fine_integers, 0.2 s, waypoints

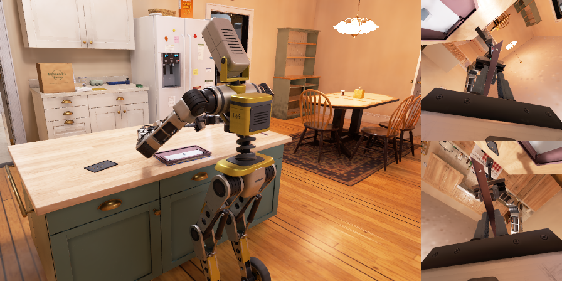R 447 -13 202, 0 100 0, -64 0 -77, 14. L 474 35 179, 0 -100 0, 64 0 77, 24. Base. Camera -897 962 620, 72 -63 -30, -66 -76 2
44719,-1317,20182,-15025,5443,5465,1395,47385,3497,17880,15012,5423,-5498,2391,0,0,0

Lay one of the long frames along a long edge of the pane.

44722,-1334,20203,-15020,5443,5468,0,47431,1574,17780,15011,5418,-5502,2391,0,1,2
